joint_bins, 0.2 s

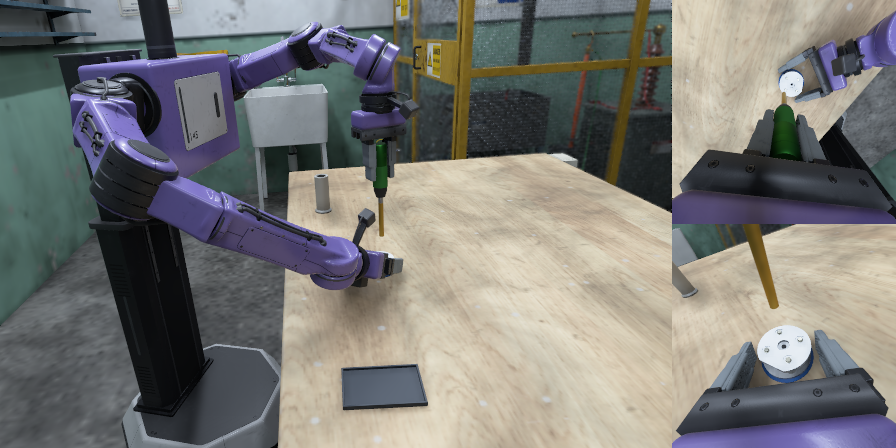R joints 78 50 65 87 9 -37 75, 541 -114 20, 21 88 -43, 97 -23 0, 82. L joints 109 -8 69 55 -30 -100 -145, 545 -88 207, 1 0 -100, -80 -60 -1, 30. Torso joints 700. Camera 683 -969 469, -24 89 -38, 97 24 -5

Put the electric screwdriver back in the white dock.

128 128 128 128 128 128 128 223 144 159 128 176 127 135 138 0 128
